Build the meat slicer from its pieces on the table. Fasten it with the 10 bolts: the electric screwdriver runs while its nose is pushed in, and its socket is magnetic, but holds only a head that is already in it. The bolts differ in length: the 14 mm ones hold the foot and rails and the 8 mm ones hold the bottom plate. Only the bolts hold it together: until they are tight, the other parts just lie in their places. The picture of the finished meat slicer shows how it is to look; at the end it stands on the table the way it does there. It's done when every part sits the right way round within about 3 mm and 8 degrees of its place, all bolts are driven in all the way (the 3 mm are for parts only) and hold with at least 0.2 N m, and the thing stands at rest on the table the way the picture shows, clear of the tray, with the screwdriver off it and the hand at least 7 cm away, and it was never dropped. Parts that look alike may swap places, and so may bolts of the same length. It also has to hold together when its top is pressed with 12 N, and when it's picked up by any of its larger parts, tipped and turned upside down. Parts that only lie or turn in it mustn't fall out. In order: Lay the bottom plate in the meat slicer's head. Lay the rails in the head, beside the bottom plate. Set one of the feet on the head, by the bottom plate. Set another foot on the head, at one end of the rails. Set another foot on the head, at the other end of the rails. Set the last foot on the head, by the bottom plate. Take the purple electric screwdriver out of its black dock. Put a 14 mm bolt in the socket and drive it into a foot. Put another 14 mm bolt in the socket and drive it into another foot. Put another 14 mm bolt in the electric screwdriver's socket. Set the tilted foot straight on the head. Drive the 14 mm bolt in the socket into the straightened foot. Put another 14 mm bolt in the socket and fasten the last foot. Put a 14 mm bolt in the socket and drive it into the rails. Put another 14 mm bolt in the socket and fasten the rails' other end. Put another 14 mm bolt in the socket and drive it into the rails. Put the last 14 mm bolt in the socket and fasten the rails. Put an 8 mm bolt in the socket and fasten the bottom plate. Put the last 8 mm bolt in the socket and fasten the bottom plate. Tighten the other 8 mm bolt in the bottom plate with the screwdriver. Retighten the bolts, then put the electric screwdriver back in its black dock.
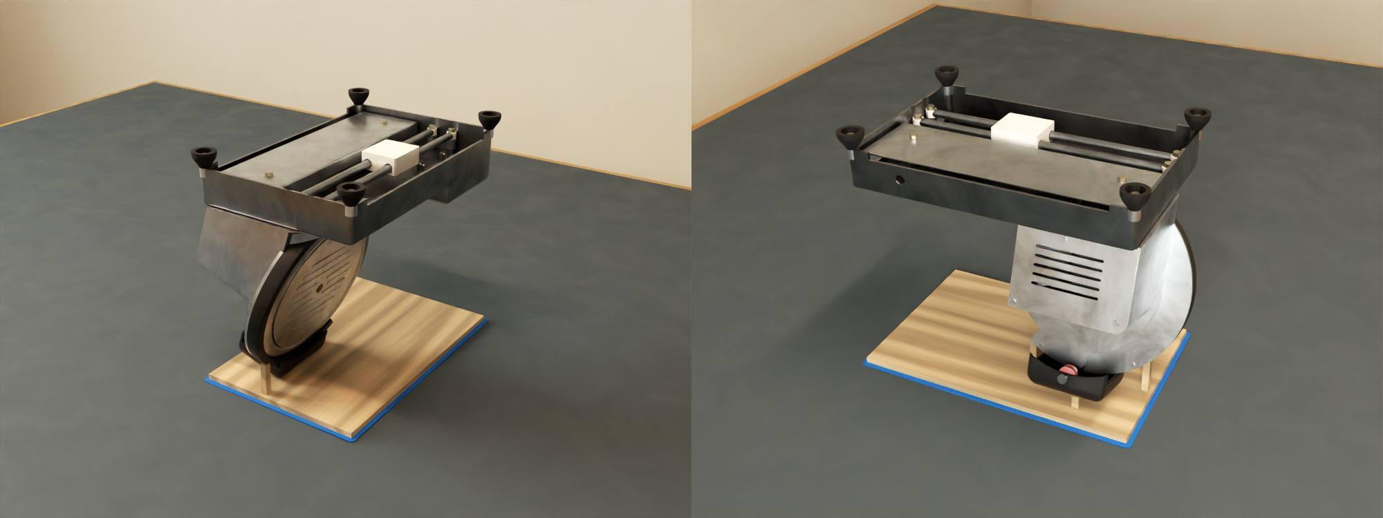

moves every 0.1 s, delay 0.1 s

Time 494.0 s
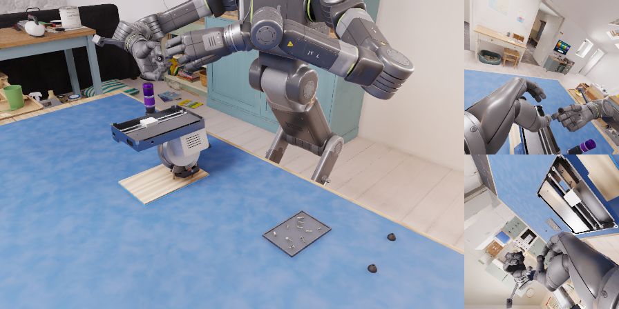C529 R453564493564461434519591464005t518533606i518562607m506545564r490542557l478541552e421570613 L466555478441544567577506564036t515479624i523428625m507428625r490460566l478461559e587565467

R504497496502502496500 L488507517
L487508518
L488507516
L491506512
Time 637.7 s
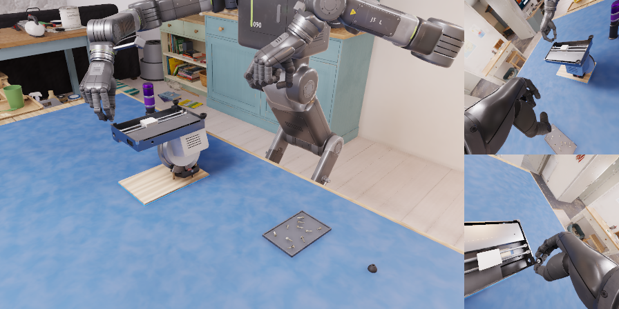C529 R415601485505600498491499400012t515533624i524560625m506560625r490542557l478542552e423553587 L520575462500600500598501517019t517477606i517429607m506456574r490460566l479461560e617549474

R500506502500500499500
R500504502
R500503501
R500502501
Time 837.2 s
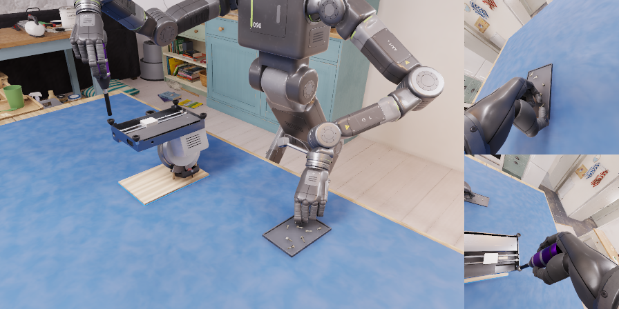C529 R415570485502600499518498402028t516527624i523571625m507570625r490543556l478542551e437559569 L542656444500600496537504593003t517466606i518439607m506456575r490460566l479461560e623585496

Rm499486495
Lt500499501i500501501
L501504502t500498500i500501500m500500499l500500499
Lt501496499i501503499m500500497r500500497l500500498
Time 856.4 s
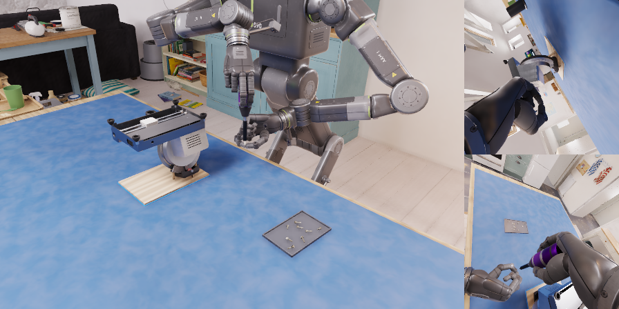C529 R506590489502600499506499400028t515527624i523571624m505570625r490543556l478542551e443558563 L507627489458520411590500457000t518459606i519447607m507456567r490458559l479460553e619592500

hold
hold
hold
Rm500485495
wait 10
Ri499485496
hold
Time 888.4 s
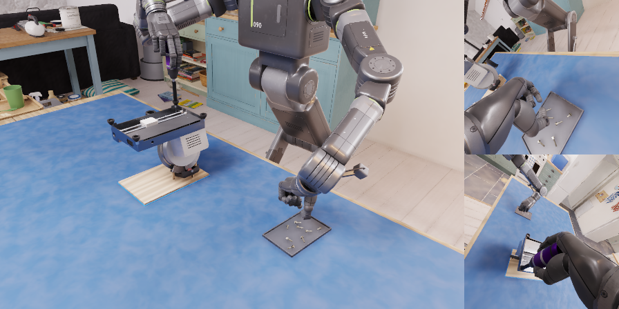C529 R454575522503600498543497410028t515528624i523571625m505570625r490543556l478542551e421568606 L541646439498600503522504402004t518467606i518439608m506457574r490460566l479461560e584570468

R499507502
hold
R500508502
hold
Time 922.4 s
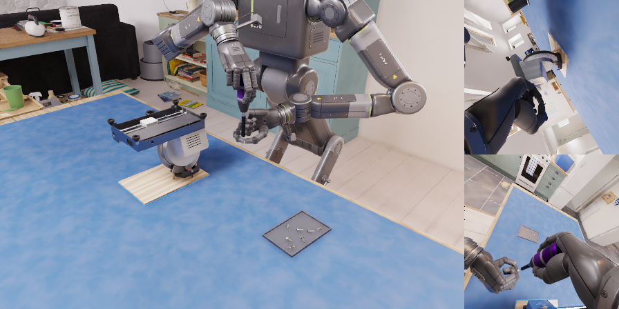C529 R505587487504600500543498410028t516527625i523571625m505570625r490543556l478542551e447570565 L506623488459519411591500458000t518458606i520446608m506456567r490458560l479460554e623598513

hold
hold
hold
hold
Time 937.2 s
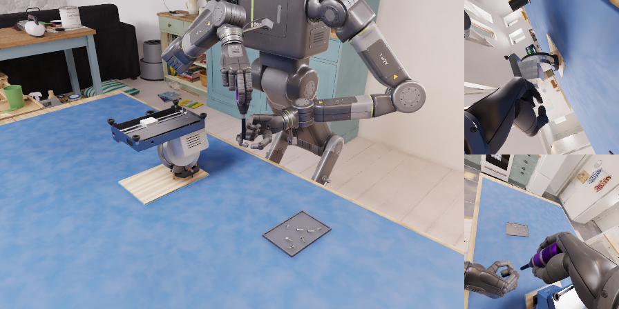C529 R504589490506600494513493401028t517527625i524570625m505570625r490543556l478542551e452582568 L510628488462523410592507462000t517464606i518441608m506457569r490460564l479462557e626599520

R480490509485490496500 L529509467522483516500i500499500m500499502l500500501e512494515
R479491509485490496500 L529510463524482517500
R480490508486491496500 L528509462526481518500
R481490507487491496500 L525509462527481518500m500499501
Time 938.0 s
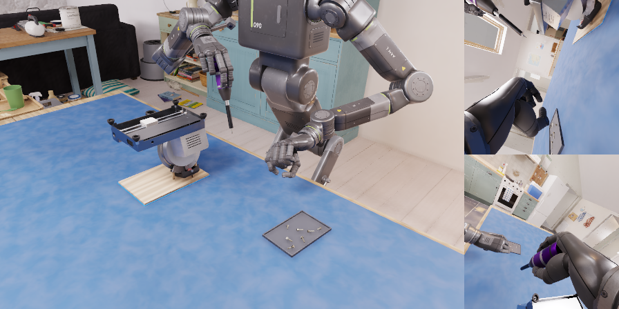C529 R491581495521591465533459415028t517527625i524570625m505570625r490543556l478542551e440588589 L531637463481568429581552527004t517467606i518439608m506457574r490460566l479461560e632595525

R488483500502497500500 L503503463530482512500
R488481500506497501500 L500502461530480510500
R488480499509498503500 L497501458529478507500
R488479499511499505500 L496502456527476503500
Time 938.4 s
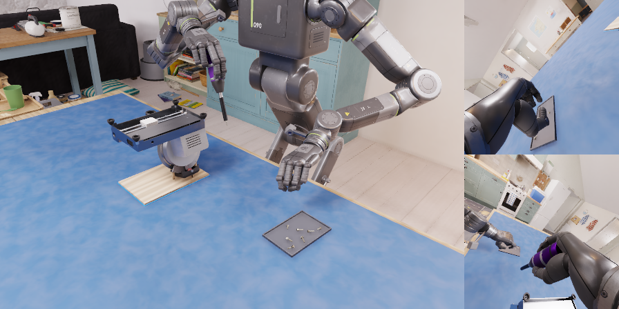C529 R486575494524592467537461416028t516527625i524570625m505570625r490543556l478542551e436583588 L533639448481588457560545566004t517467606i518439608m506457574r490460566l479461560e630590510

R487479501513500507500 L496500453524473499500e463501460
R486480503515499509500 L497500452521471496500
R487484504514499509500 L497501455516472495500
R489489505513499509500 L498505461512474494500
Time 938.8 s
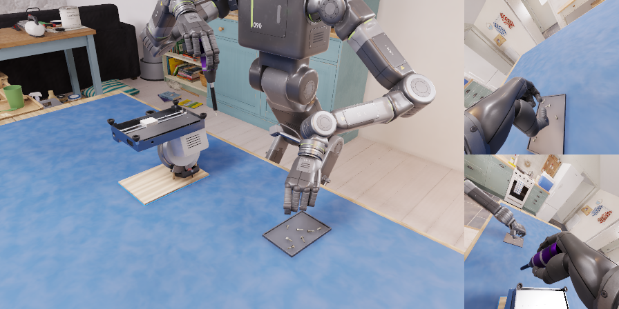C529 R481568495515598484541479411028t516527625i524570625m505570625r490543556l478542551e433569580 L532641430491598484529518594004t517467606i518439608m506457574r490460566l479461560e616591495

R492496505510499507500 L499507471508480495500
R494501504506499505500 L500509481504486496500
R497505503503500503500 L501509490501493498500
R499505502 L501507497500497499500
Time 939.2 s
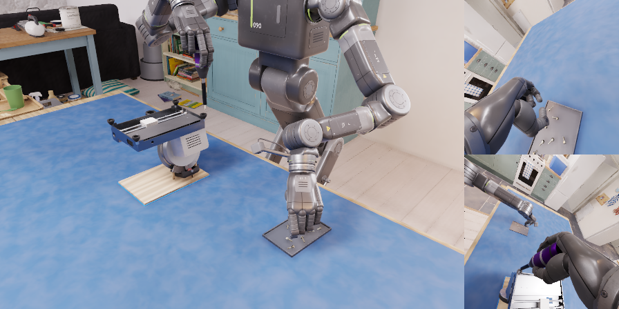C529 R477566496506600499543496410028t516527625i524570625m505570625r490543556l478542551e432561576 L532644417500600496502504600004t517467606i518439608m506457574r490460566l479461560e599595489

R500503502 L500503500
L500501501
R500499502
hold
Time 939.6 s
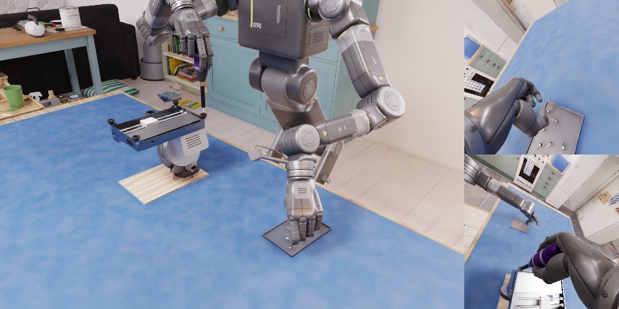C529 R477569496505600500543498410028t517527625i524570625m505570625r490543556l478542551e432562576 L532646416501600496499504600004t517467606i518439608m506457574r490460566l479461560e597596489

hold
hold
Rm501484494
hold
hold
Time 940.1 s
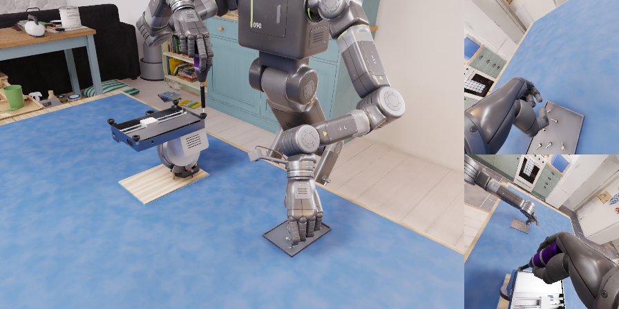C529 R477569496505600500543498410028t517527625i524570625m505570625r490543556l478542551e432562576 L532647416501600496499504600004t517467606i518439608m506457574r490460566l479461560e597596489

hold
hold
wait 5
Rt503532488
hold
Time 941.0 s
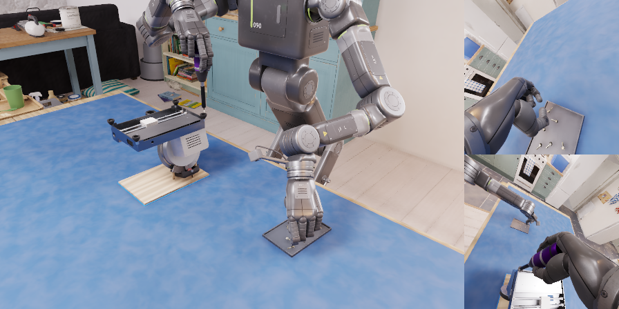C529 R477569496505600500543498410028t516527625i524570625m506570625r490543556l478542551e432562576 L532647416501600496499504600004t517467606i518439608m506457574r490460566l479461560e597596489

hold
hold
hold
hold
hold
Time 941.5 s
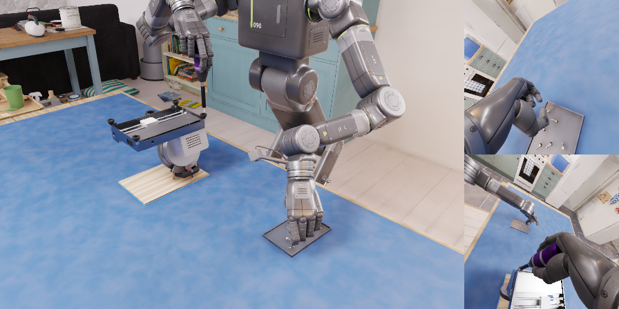C529 R477569496505600500543498410028t517527625i524570625m506570625r490543556l478542551e432562576 L532647416501600496499504600004t517467606i518439608m506457574r490460566l479461560e597596489

hold
hold
hold
hold
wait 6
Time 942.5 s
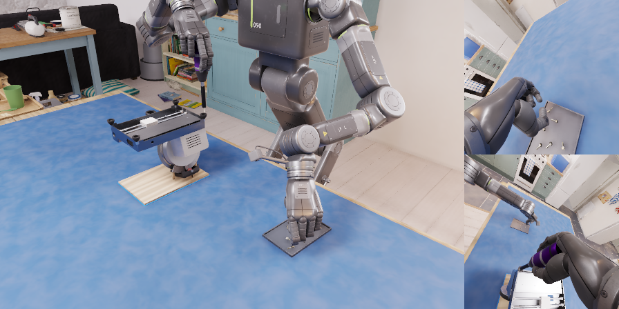C529 R477569496505600500543498410028t517527625i524570625m506570625r490543556l478542551e432562576 L532647416501600496499504600004t517467606i518439608m506457574r490460566l479461560e597596489

hold
hold
hold
hold
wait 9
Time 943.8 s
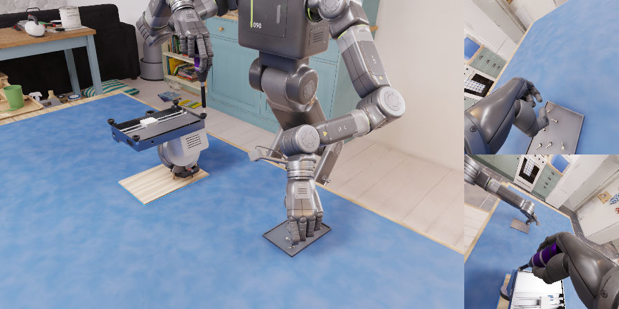C529 R477569496505600500543498410028t517527625i524570625m506570625r490543556l478542551e432562576 L532647416501600496499504600004t517467606i518439608m506457574r490460566l479461560e597596489

hold
hold
hold
hold
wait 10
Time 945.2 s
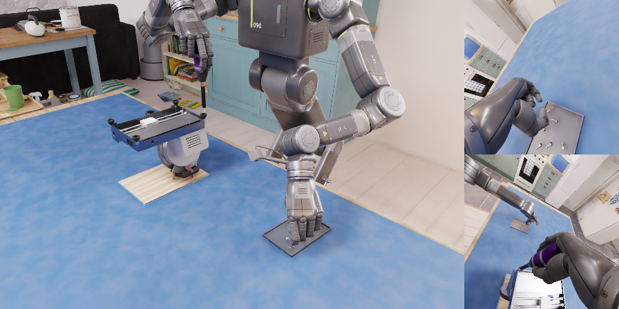C529 R477569496505600500543498410028t517527625i524570625m506570625r490543556l478542551e432562576 L532647416501600496499504600004t517467606i518439608m506457574r490460566l479461560e597596489

hold
hold
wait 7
Rm499484493
hold
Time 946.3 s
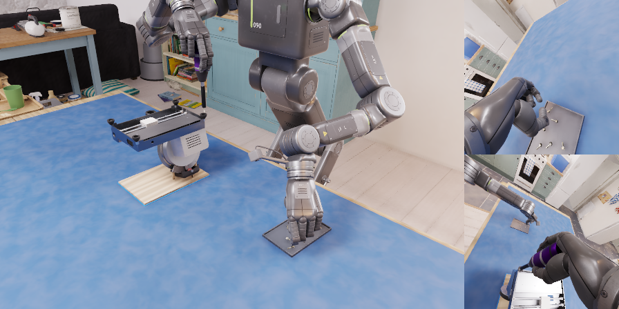C529 R477569496505600500543498410028t517527625i524570625m506570625r490543556l478542551e432562576 L532647416501600496499504600004t517467606i518439608m506457574r490460566l479461560e597596489

hold
hold
hold
hold
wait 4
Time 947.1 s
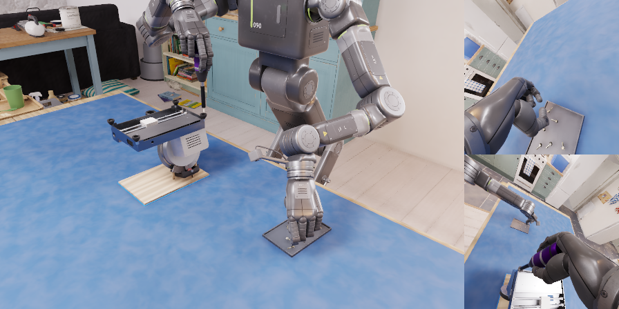C529 R477569496505600500543498410028t517527625i524570625m505569625r490543556l478542551e432562576 L532647416501600496499504600004t517467606i518439608m506457574r490460566l479461560e597596489

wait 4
R500499501
R500501499502500500500
R500502498
R500500499502500500500
R500499501
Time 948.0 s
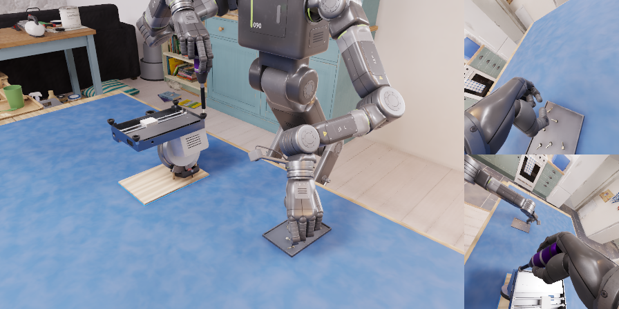C529 R477570496505600502543500410028t517527625i524570625m505569625r490543556l478542551e433562575 L532646416501600496499504600004t517467606i518439608m506457574r490460566l479461560e597596489

R500499502
R500500502
R500499502
Rt501532487
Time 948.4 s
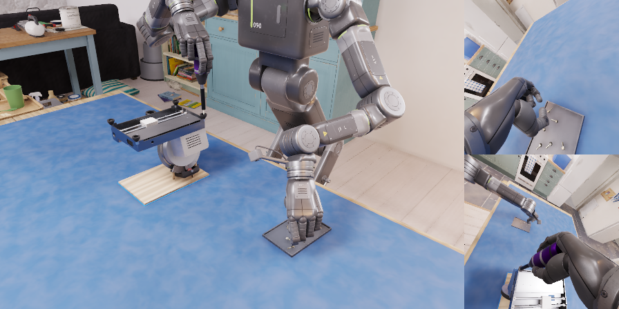C529 R477570496505600503543500410028t517527625i524570625m505569625r490543556l478542551e433562575 L532646416501600496499504600004t517467606i518439608m506457574r490460566l479461560e597596489

hold
hold
R500499502
hold
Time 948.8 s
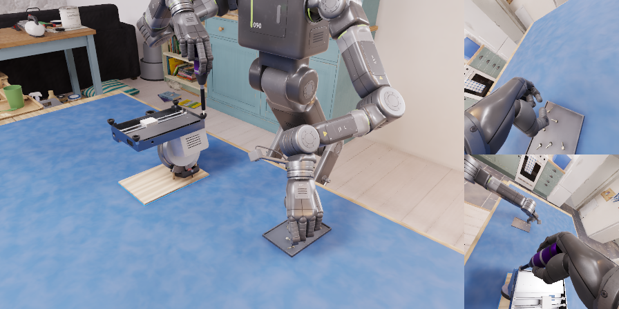C529 R477570496505600503543500410028t517527625i524570625m505570625r490543556l478542551e433562575 L532647416501600496499504600004t517467606i518439608m506457574r490460566l479461560e597596489

hold
hold
R500498501
hold
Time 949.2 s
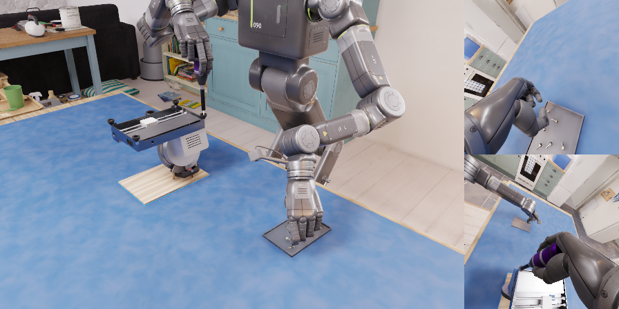C529 R477571496505600503543500410028t517527625i524570625m505570625r490543556l478542551e433562575 L532647416501600496499504600004t517467606i518439608m506457574r490460566l479461560e597596489

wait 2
R500498502
hold
Re504506498
hold
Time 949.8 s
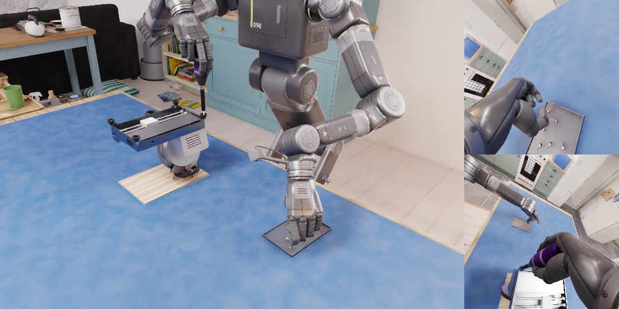C529 R477571496505600503543500410028t517527625i524570625m505570625r490543556l478542551e433562575 L532647416501600496499504600004t517467606i518439608m506457574r490460566l479461560e597596489

hold
hold
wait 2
R500499502
hold
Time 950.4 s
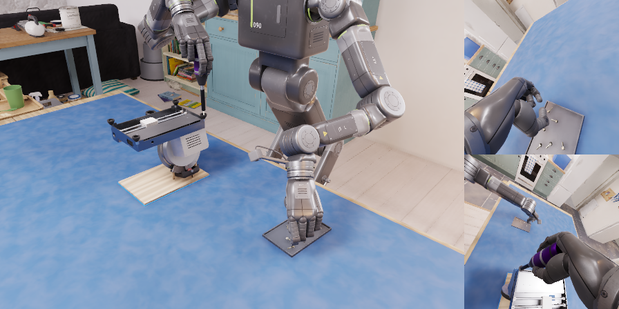C529 R477571496505600502543500410028t517527625i524570625m505570625r490543556l478542551e434564575 L532647416501600496499504600004t517467606i518439608m506457574r490460566l479461560e597596489

hold
hold
R500499501
hold
hold
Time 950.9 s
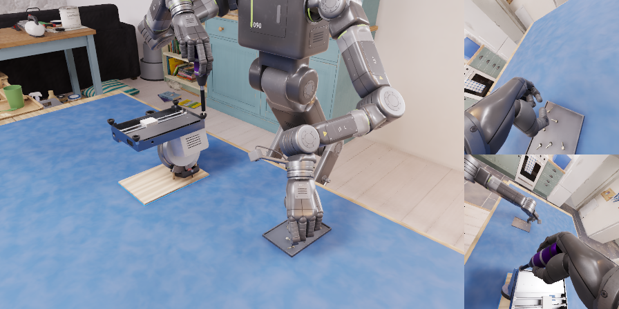C529 R477571496505600502543500410028t517527625i524570625m505570625r490543556l478542551e434564575 L532647416501600496499504600004t517467606i518439608m506457574r490460566l479461560e597596489

hold
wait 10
Rt502532488m501484494
hold
Ri497483495
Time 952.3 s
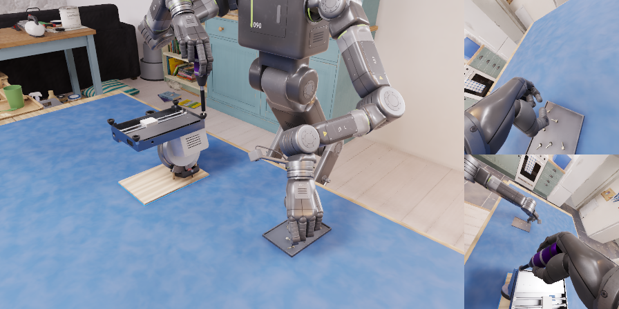C529 R477571496505600503543500410028t517527625i524570625m506570625r490543556l478542551e434564575 L532647416501600496499504600004t517467606i518439608m506457574r490460566l479461560e597596489

hold
hold
hold
hold
hold
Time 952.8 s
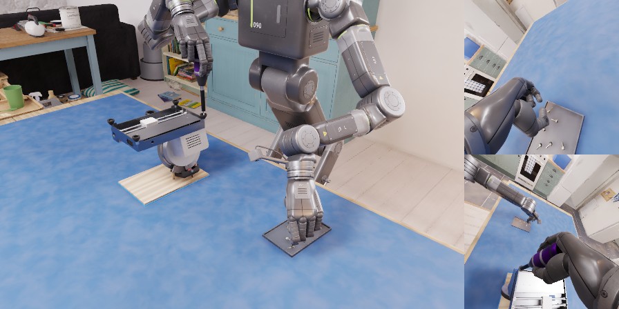C529 R477571496505600503543500410028t517527625i523570625m507570625r490543556l478542551e434564575 L532647416501600496499504600004t517467606i518439608m506457574r490460566l479461560e597596489

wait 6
R500498502
R500496502
R500495502
R500496502
R501498502t503532487
hold
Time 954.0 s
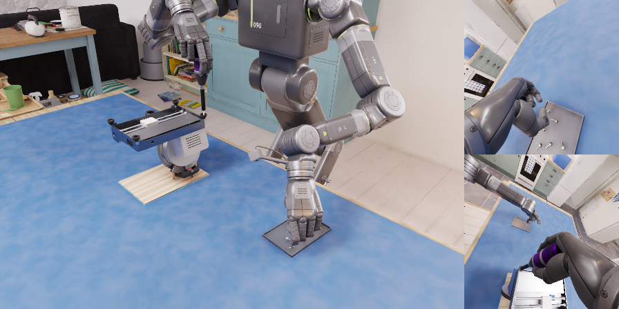C529 R477571496505600503543500410028t517527625i523570625m507570625r490543556l478542551e434563575 L532647416501600496499504600004t517467606i518439608m506457574r490460566l479461560e597596489

R500499501
R500499501
R500500502
R500499502t501532487
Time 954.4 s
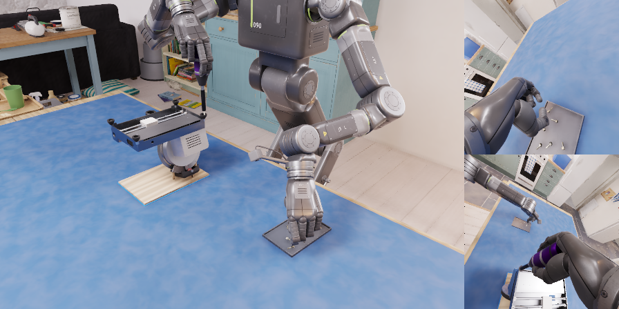C529 R477571496505600503543500410028t518527625i523571625m507570625r490543556l478542551e434564575 L532647416501600496499504600004t517467606i518439608m506457574r490460566l479461560e597596489

hold
hold
hold
hold
hold
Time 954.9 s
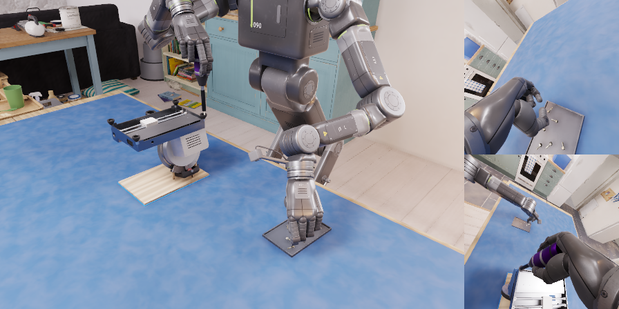C529 R477571496505600502543500410028t517527625i523571625m507570625r490543556l478542551e434564575 L532647416501600496499504600004t517467606i518439608m506457574r490460566l479461560e597596489

Ri498483495
hold
hold
hold
Rm499484493e504507498
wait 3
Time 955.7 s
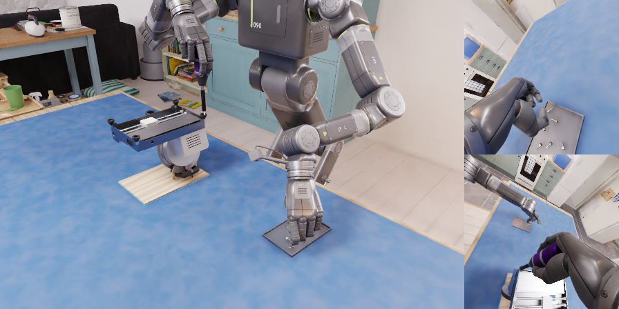C529 R477571496505600502543500410028t517527625i523571625m506569625r490543556l478542551e435565575 L532646416501600496499504600004t517467606i518439608m506457574r490460566l479461560e597596489

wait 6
Rt501532488
Ri499484496
hold
hold
hold
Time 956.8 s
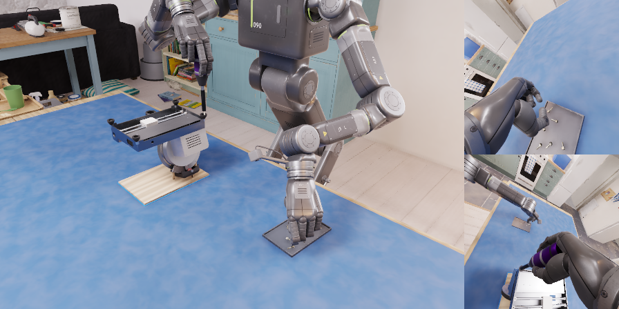C529 R477571496505600503543500410028t517527625i524570625m506570625r490543556l478542551e435565575 L532646416501600496499504600004t517467606i518439608m506457574r490460566l479461560e597596489

Rt501532487
hold
hold
hold
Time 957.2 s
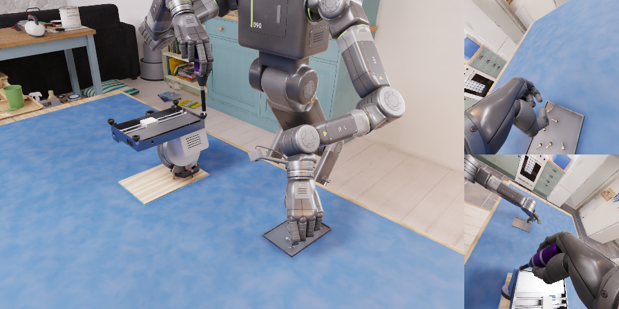C529 R477571496505600502543500410028t517527625i524570625m506570625r490543556l478542551e435565575 L532647416501600496499504600004t517467606i518439608m506457574r490460566l479461560e597596489

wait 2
Ri497484495
R500497502
R500495502
hold
R500498501
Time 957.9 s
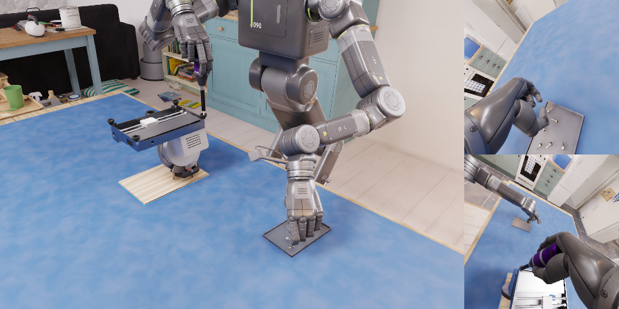C529 R477571496505600503543500410028t517527625i523571625m506570625r490543556l478542551e434564575 L532647416501600496499504600004t517467606i518439608m506457574r490460566l479461560e597596489

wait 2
R500498502
hold
R500499502
hold
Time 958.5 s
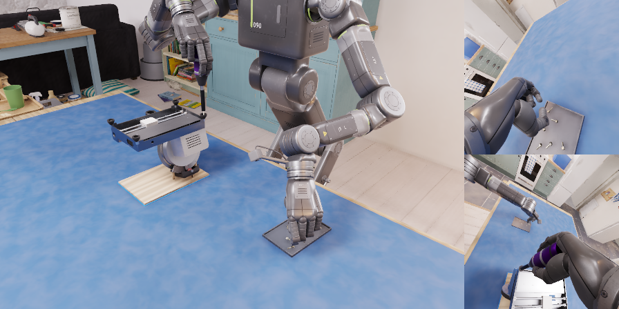C529 R477571496505600503543500410028t517527625i523571625m506570625r490543556l478542551e435565575 L532647416501600496499504600004t517467606i518439608m506457574r490460566l479461560e597596489

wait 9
Re504506498
hold
hold
hold
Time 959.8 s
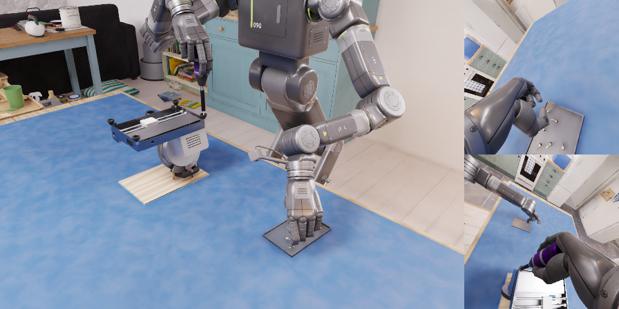C529 R477571496505600502543500410028t517527625i523570625m506570625r490543556l478542551e435566574 L532647416501600496499504600004t517467606i518439608m506457574r490460566l479461560e597596489

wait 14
Rt501532488
hold
hold
hold
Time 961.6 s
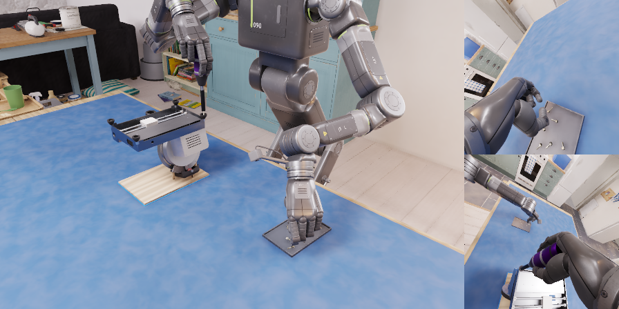C529 R477571496505600502543500410028t516527625i523570625m506570625r490543556l478542551e436566574 L532646416501600496499504600004t517467606i518439608m506457574r490460566l479461560e597596489

hold
hold
R500496502
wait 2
R500498501
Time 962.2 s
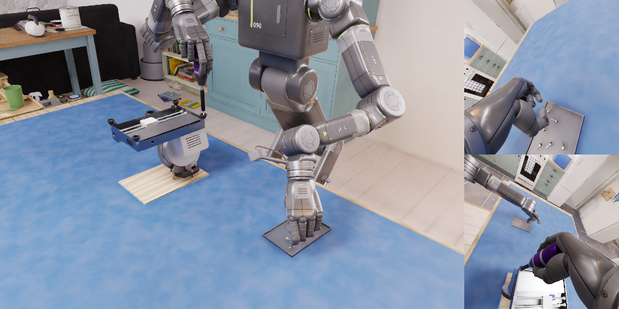C529 R477571496505600503543500410028t516527625i523570625m506570625r490543556l478542551e435566574 L532647416501600496499504600004t517467606i518439608m506457574r490460566l479461560e597596489

hold
R500499501
hold
hold
R500499502m500484494
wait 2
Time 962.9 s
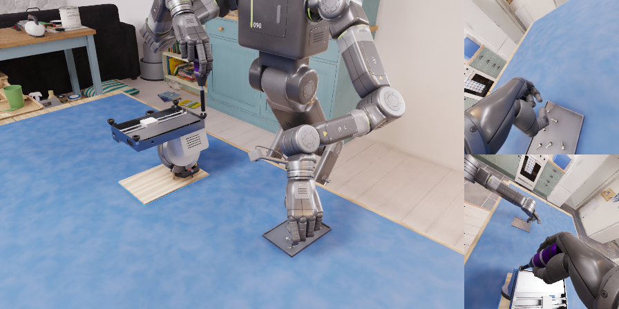C529 R477571496505600502543500410028t516527625i523570625m505570625r490543556l478542551e436566574 L532646416501600496499504600004t517467606i518439608m506457574r490460566l479461560e597596489

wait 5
Rt503532487
hold
hold
hold
hold
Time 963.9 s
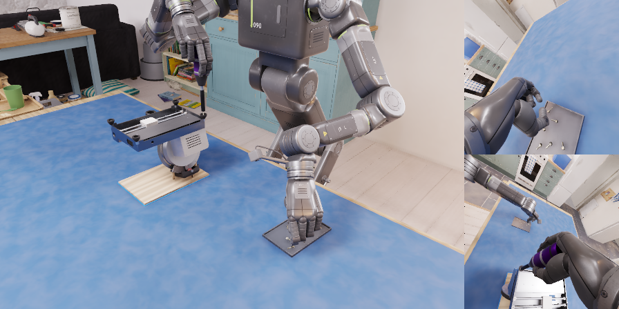C529 R477571496505600502543500410028t516527625i523570625m505570625r490543556l478542551e436566574 L532647416501600496499504600004t517467606i518439608m506457574r490460566l479461560e597596489

hold
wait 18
R501498502
R501496502
R500495502
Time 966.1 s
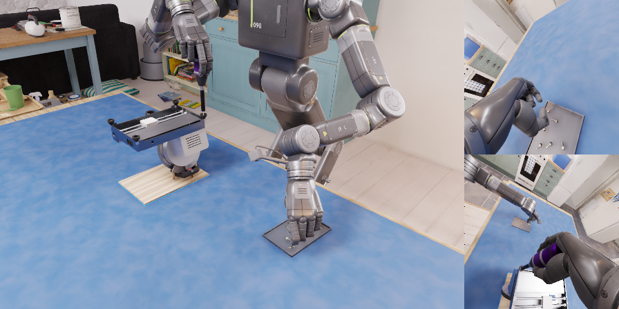C529 R477571496505600503543500410028t516527624i523570625m505570625r490543556l478542551e436566574 L532647416501600496499504600004t517467606i518439608m506457574r490460566l479461560e597596489

R500496502
R500498502
R500499502
hold
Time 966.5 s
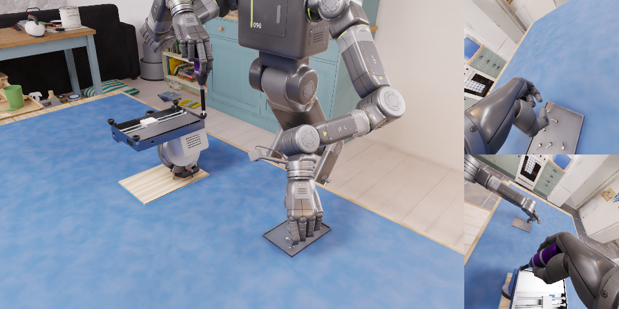C529 R477571496505600503543500410028t516527625i523570625m505570625r490543556l478542551e435566574 L532646416501600496499504600004t517467606i518439608m506457574r490460566l479461560e597596489

R500499501
hold
hold
hold
